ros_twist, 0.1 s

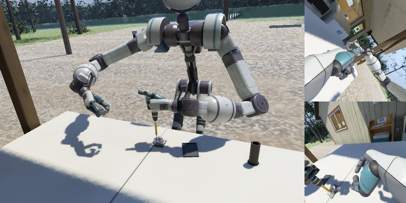R 663 -242 202, -26 72 -64, 94 34 0, 1, tips 24 43 133, 27 74 135, 9 55 93. L 505 -83 242, -57 -82 1, -82 57 7, 0, tips 84 -118 98, 32 -44 78, 7 -44 74. Base. Camera 1448 436 675, -81 -43 -39, -43 90 -8

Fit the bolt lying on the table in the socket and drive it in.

right_twist: {linear: {x: 0.000, y: 0.000, z: 0.000}, angular: {x: 0.00, y: 0.00, z: 0.00}}
right_gripper: {position: 0.001}
right_thumb: {thumb_x: 0.000, thumb_y: 0.000, thumb_z: 0.000}
right_index: {index_x: 0.000, index_y: 0.000, index_z: 0.000}
right_middle: {middle_x: 0.000, middle_y: 0.000, middle_z: 0.000}
left_twist: {linear: {x: -0.003, y: 0.009, z: -0.010}, angular: {x: 0.00, y: 0.00, z: 0.00}}
left_gripper: {position: 0.000}
left_thumb: {thumb_x: 0.000, thumb_y: 0.000, thumb_z: 0.000}
left_index: {index_x: 0.000, index_y: 0.000, index_z: 0.000}
left_middle: {middle_x: 0.000, middle_y: 0.000, middle_z: 0.000}
cmd_vel: {linear: {x: 0.000, y: 0.000}, angular: {z: 0.00}}
